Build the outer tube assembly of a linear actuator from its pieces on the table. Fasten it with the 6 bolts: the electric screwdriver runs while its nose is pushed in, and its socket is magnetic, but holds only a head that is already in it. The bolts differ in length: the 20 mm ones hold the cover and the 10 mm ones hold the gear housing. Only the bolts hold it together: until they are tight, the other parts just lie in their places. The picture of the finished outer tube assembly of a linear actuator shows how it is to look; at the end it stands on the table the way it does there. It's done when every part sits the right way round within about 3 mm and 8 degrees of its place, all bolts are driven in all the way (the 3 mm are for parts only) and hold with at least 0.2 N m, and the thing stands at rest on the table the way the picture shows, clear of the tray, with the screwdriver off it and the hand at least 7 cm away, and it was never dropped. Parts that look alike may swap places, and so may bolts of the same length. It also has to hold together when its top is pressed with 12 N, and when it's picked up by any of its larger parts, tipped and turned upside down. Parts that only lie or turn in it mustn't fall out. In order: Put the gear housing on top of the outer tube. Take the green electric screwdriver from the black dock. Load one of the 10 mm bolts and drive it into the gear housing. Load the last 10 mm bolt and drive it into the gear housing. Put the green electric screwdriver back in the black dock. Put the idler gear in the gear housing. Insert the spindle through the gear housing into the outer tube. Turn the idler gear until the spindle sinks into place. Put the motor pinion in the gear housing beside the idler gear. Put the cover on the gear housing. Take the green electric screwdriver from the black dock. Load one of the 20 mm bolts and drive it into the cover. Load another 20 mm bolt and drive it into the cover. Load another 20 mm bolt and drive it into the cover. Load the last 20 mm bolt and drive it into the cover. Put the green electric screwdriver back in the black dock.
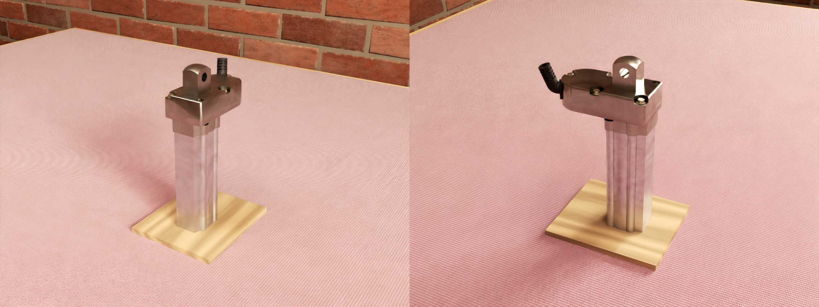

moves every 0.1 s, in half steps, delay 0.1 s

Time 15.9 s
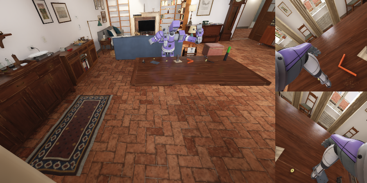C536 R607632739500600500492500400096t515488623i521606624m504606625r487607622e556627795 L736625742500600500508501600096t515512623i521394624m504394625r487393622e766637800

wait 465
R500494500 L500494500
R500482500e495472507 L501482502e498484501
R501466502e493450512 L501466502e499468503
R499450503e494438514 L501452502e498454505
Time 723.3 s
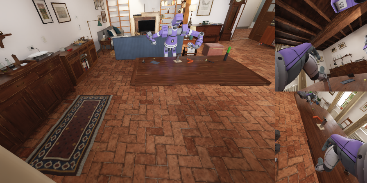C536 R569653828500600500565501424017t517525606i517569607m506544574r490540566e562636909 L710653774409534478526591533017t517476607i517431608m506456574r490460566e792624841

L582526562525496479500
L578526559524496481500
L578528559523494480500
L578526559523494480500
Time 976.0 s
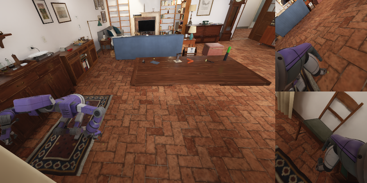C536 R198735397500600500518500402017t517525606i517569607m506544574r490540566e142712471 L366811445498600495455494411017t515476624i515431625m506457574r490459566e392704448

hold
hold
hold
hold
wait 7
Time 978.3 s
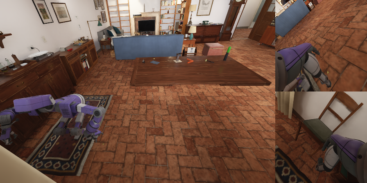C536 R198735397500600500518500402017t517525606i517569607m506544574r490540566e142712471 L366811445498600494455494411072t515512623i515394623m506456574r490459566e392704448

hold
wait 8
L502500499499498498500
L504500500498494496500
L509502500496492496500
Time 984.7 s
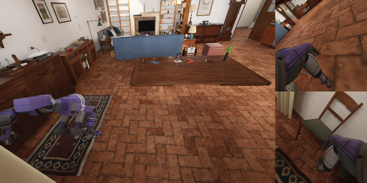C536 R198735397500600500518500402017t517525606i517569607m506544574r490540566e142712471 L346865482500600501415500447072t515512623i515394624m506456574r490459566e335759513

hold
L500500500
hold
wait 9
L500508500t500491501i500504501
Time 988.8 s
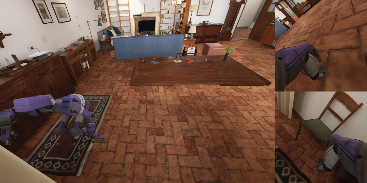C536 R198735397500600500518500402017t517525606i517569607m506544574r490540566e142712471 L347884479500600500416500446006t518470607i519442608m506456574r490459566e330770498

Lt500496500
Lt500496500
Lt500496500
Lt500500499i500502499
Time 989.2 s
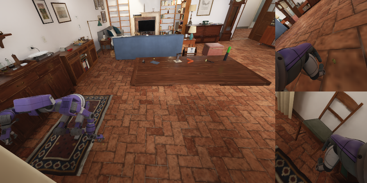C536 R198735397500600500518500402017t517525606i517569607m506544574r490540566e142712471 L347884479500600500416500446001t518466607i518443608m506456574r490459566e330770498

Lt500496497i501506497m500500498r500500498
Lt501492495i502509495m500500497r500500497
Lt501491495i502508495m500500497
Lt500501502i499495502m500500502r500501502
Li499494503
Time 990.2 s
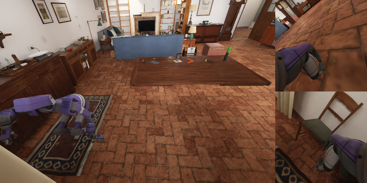C536 R198735397500600500518500402017t517525606i517569607m506544574r490540566e142712471 L347884479500600500416500446000t518462606i519443608m507457574r490460566e330770498

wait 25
L504504494
L508508485
L512512474
L513514471
L510510479
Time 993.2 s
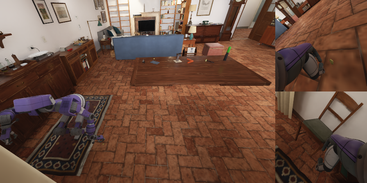C536 R198735397500600500518500402017t517525606i517569607m506544574r490540566e142712471 L349886476500600500416500446000t518462606i519443608m507457574r490460566e330771495

L505504491
L501502497
hold
L500500500
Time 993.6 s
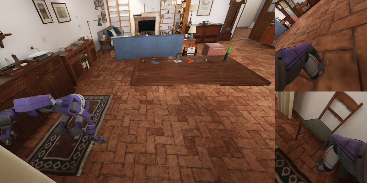C536 R198735397500600500518500402017t517525606i517569607m506544574r490540566e142712471 L350887474500600500416500446000t518462606i519443608m507457574r490460566e330772492

hold
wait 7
L500510500
L500522500
L497526499
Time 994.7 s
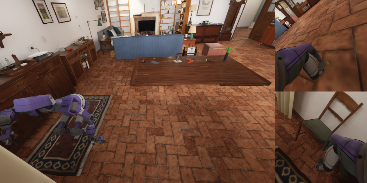C536 R198735397500600500518500402017t517525606i517569607m506544574r490540566e142712471 L350888474500600500416500446000t518462606i519443608m507457574r490460566e330773491

L499522498
L499514498
L501506497
L503500496
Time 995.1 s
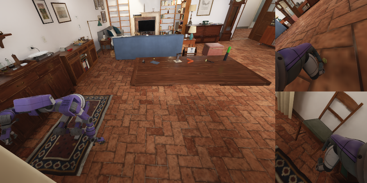C536 R198735397500600500518500402017t517525606i517569607m506544574r490540566e142712471 L350893473500600499416500446000t518462606i519443608m507457574r490460566e327775485

hold
L503500496
L503500496
L503500496
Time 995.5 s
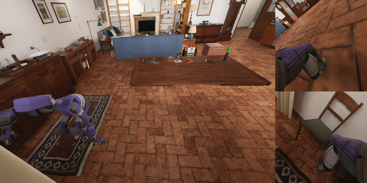C536 R198735397500600500518500402017t517525606i517569607m506544574r490540566e142712471 L350893473500600500416500446000t518462606i519443608m507457574r490460566e327775485

L503500496
L503500496
L503500496
L502500495
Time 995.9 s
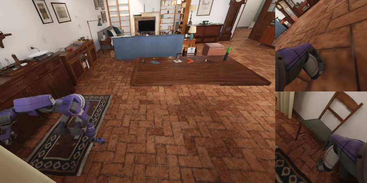C536 R198735397500600500518500402017t517525606i517569607m506544574r490540566e142712471 L351893472500600500416500446000t518462606i519443608m507457574r490460566e328775484

L502500495
L503500496
L503500496t500502500i500499500
L502494499t500508502i499493500
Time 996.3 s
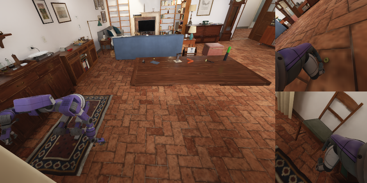C536 R198735397500600500518500402017t517525606i517569607m506544574r490540566e142712471 L351893471500600500416500446000t518462606i519443608m507457574r490460566e328775484

L497484504t499511500i498488500
L493474512t499511500e515486539
L487470520
L485472523i500498500
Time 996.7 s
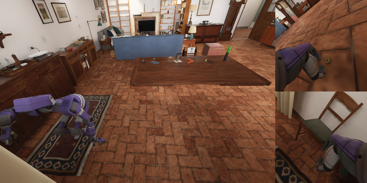C536 R198735397500600500518500402017t517525606i517569607m506544574r490540566e142712471 L351890472500600500416500446013t517473607i517433608m507457574r490460566e329774488

L487478520i500499500
L493488512
hold
hold
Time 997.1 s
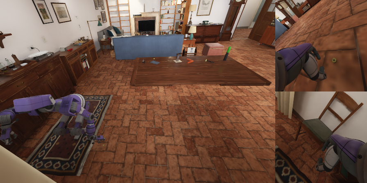C536 R198735397500600500518500402017t517525606i517569607m506544574r490540566e142712471 L348885476501600500416500446017t517476607i517431608m507457574r490460566e331771496

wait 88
L501500497
L509510487500498500500
L517522471
L523534462502498499500
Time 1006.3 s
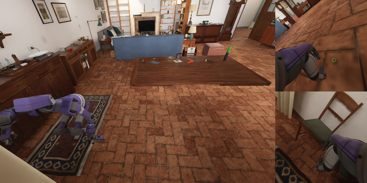C536 R198735397500600500518500402017t517525606i517569607m506544574r490540566e142712471 L349886475500600499416500446017t517476607i517431608m507457574r490460566e330771494

L526540458502498499500
L518536469502498499500
L507526488
L501514497
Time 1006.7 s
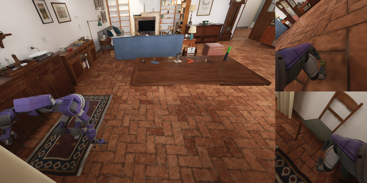C536 R198735397500600500518500402017t517525606i517569607m506544574r490540566e142712471 L354893468501600500417501445017t517476607i517431608m507457574r490460566e329776478

hold
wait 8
L498502501
hold
hold
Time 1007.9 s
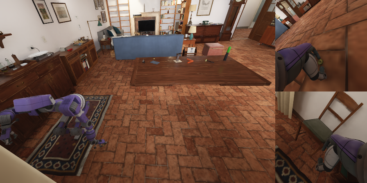C536 R198735397500600500518500402017t517525606i517569607m506544574r490540566e142712471 L354895467501600501417501444017t517476606i517430607m507457574r490460566e327777474

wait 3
Lt500498500i500501500
Li500502499m500500499r500499499
Lm500500497r500500497
L501502502i500502500
Lt500498499m500500497r500500497
Lt500498500m500500497r500499498
Li500501500r500499498
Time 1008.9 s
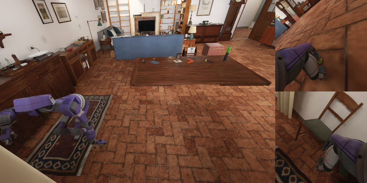C536 R198735397500600500518500402017t517525606i517569607m506544574r490540566e142712471 L354896467501600500417501444014t517474606i517433607m507456571r490460563e327777474

Lt500498500i500501500m500500498
hold
hold
Li500501500r500500499
hold
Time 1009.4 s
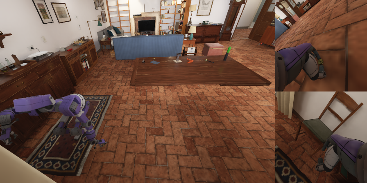C536 R198735397500600500518500402017t517525606i517569607m506544574r490540566e142712471 L354896467501600501417501444012t517472606i517434607m507456568r490459561e327777474

Lt500499500
Lt500498500i500501500e484502503
hold
hold
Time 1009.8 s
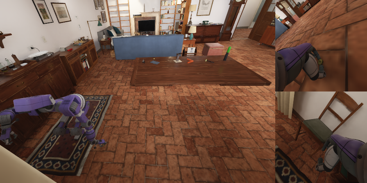C536 R198735397500600500518500402017t517525606i517569607m506544574r490540566e142712471 L354896467501600501417501444010t517471605i518435607m507456568r490459560e326777474

L500500500499500498500i500501500
hold
Lt501499500
Li500501500
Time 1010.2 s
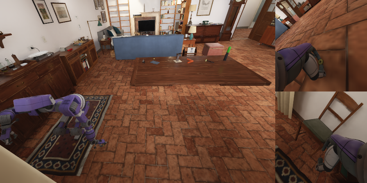C536 R198735397500600500518500402017t517525606i517569607m506544574r490540566e142712471 L354896467501600500417501444009t517470605i518436607m507456568r490459560e325777474

Lt501499500
Lt500499500
Li500501500
Lt500499500
hold
Lt500498500i500502500
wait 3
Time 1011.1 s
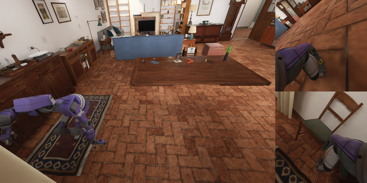C536 R198735397500600500518500402017t517525606i517569607m506544574r490540566e142712471 L354895467501600500417501444007t517469606i518437607m507456568r490459560e325777474

hold
hold
hold
hold
L500500500
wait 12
L500498500
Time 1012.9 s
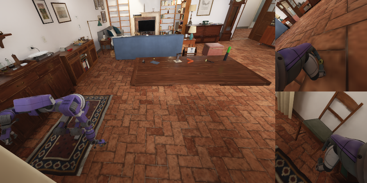C536 R198735397500600500518500402017t517525606i517569607m506544574r490540566e142712471 L354895467501600500417501444007t517469606i518437607m507456568r490459560e325777474

L502486499
L502470499
L501452502
L498440501
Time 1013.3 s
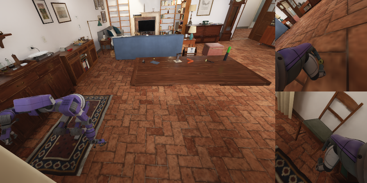C536 R198735397500600500518500402017t517525606i517569607m506544574r490540566e142712471 L354891467502600501417502444007t517469606i518437607m507456568r490459560e326776481

L499440503
L500450500
L500470500
hold
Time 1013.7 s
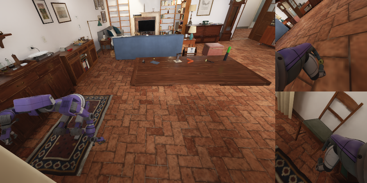C536 R198735397500600500518500402017t517525606i517569607m506544574r490540566e142712471 L354879467502600500417502444007t517469606i518437607m507456568r490459560e328771495

hold
Lt501498500
hold
hold
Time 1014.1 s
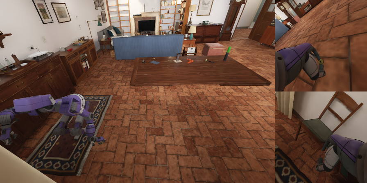C536 R198735397500600500518500402017t517525606i517569607m506544574r490540566e142712471 L354879467502600500417502444007t518469606i518437607m507456568r490459560e328771497

Lt500498499
hold
hold
Li500502499
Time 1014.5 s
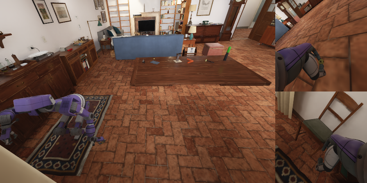C536 R198735397500600500518500402017t517525606i517569607m506544574r490540566e142712471 L354879467502600500417502444007t518468606i518437607m507456568r490459560e328771496

hold
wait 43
Lt499498499
hold
hold
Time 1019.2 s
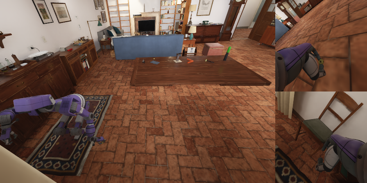C536 R198735397500600500518500402017t517525606i517569607m506544574r490540566e142712471 L354879467502600500417502444007t517468606i518437607m507456568r490459560e328771496

hold
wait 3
Lt501498500
hold
hold
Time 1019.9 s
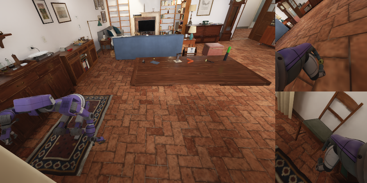C536 R198735397500600500518500402017t517525606i517569607m506544574r490540566e142712471 L354879467502600500417502444007t517468606i518437607m507456568r490459560e328771496

Lt500498499
hold
hold
hold
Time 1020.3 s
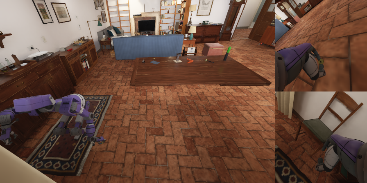C536 R198735397500600500518500402017t517525606i517569607m506544574r490540566e142712471 L354879467502600500417502444007t517468606i518437607m507456568r490459560e328771496

hold
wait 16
Li500502500
hold
hold
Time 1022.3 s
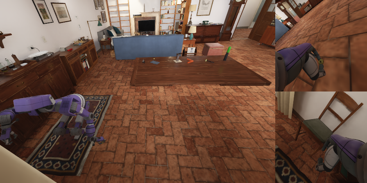C536 R198735397500600500518500402017t517525606i517569607m506544574r490540566e142712471 L354879467502600500417502444007t517468606i518437607m507456568r490459560e328771496

hold
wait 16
Li501502499
hold
hold
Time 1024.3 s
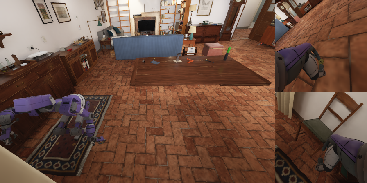C536 R198735397500600500518500402017t517525606i517569607m506544574r490540566e142712471 L354879467502600500417502444007t517468606i518437608m507456568r490459560e328771496

hold
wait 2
Lt501499500
hold
hold
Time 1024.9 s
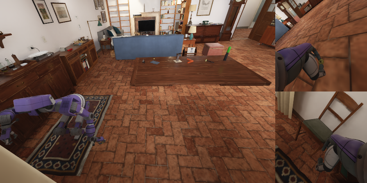C536 R198735397500600500518500402017t517525606i517569607m506544574r490540566e142712471 L354879467502600500417502444007t517468606i518437608m507456568r490459560e328771496

Lt500498499i500503499
hold
hold
hold
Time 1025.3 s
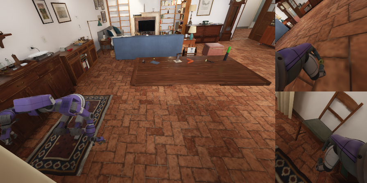C536 R198735397500600500518500402017t517525606i517569607m506544574r490540566e142712471 L354879467502600500417502444007t518468606i518437608m507456568r490459560e328771496

hold
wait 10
L500492500i500502499
L500476500
L501460493502504499500e515486526
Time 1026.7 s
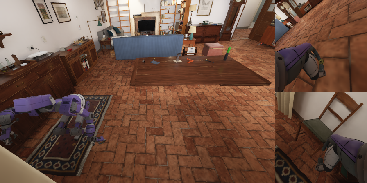C536 R198735397500600500518500402017t517525606i517569607m506544574r490540566e142712471 L354878467502600501417502444007t518469606i518437608m507456568r490459560e328771497

L502442468504512500500r500500501e539484516
L501432448509520500500
L500430433514526502500
L500430424516530501500m500500501
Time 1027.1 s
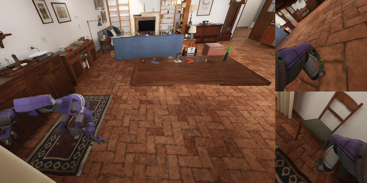C536 R198735397500600500518500402017t517525606i517569607m506544574r490540566e142712471 L354865460502600505412504453007t518468606i518437608m507456568r490459561e333768501

L502430419516530501500
L504430418516532501500
L503430416516532501500
L501432421516532501500
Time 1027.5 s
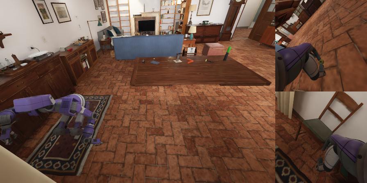C536 R198735397500600500518500402017t517525606i517569607m506544574r490540566e142712471 L355850444504599516404508474007t518468606i518437608m507456569r490459561e339768496

L502432423514532502500e539502452
L499432427513534503500
L499428431509536505500
L497428439505536506500
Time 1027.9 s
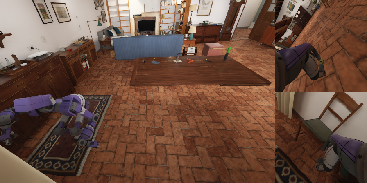C536 R198735397500600500518500402017t517525606i517569607m506544574r490540566e142712471 L355835428507597524400507499007t518468606i518437608m507456569r490459561e347769486

L496432446504538507500
L495436453502536508500e544480481
L494438456497536508500
L495438458497536508500
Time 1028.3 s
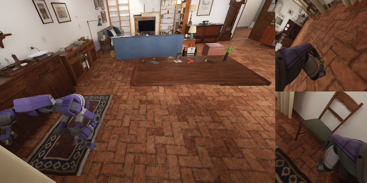C536 R198735397500600500518500402017t517525606i517569607m506544574r490540566e142712471 L355821417509597524404502526007t518468606i518437608m507456569r490459561e355766481

L494438461498536510500
L493436459498536510500
L495436458497536508500e542470477
L496436460497536508500e549462473
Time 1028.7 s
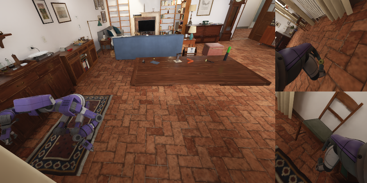C536 R198735397500600500518500402017t517525606i517569607m506544574r490540566e142712471 L353807408508598520414497551007t518468606i518437607m507456569r490459561e364761478

L494436461498536510500e548458472
L493434459498536510500
L493436459497534508500
L491434460497536508500
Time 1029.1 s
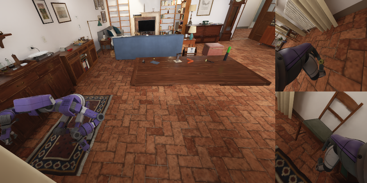C536 R198735397500600500518500402017t517525606i517569607m506544574r490540566e142712471 L352793399507598516431494572006t518468606i518437607m507456569r490459561e373753472

L485434461497538508500
L477432462495536509500e524468468
L469428464495536509500
L463424465495536507500
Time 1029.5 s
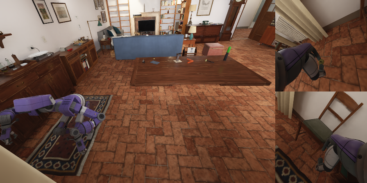C536 R198735397500600500518500402017t517525606i517569607m506544574r490540566e142712471 L348779390506599512454492588006t518468606i518437607m507456569r490459561e379746466

L456420466494536505500
L451418468492536506500
L446418468493536508500
L446418468493534508500
